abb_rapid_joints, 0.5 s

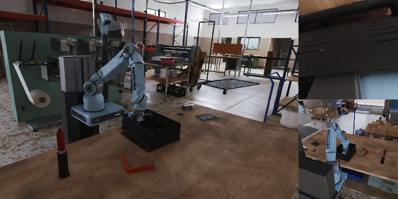R joints -28 44 -29 116 22 33 65, 511 32 47, -2 -10 -99, -100 9 1, 49. Torso joints 481. Base. Camera 1325 -721 559, -66 70 -28, 72 70 4
MoveAbsJ [-28.2,44.0,-29.3,116.0,21.7,33.5,65.1], vmax, fine, tool0;
g_MoveTo 49.4;
Set_torso [481.1];
Set_base [0.0,0.0,0.0];

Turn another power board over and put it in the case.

MoveAbsJ [-27.8,44.5,-28.9,115.9,22.2,33.1,64.9], vmax, fine, tool0;
g_MoveTo 46.9;
Set_base [0.0,-0.2,0.0];
